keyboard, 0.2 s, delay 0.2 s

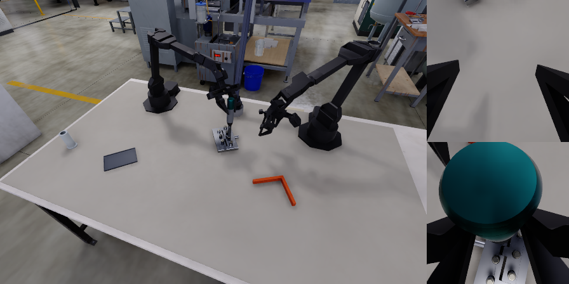R 65 539 728, 32 74 -59, -88 1 -47, 31. L 211 625 698, -30 95 10, 34 1 94, 66. Camera 738, -1 71 71, 100 2 0

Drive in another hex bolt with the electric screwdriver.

R> d1 f2 w1 x5
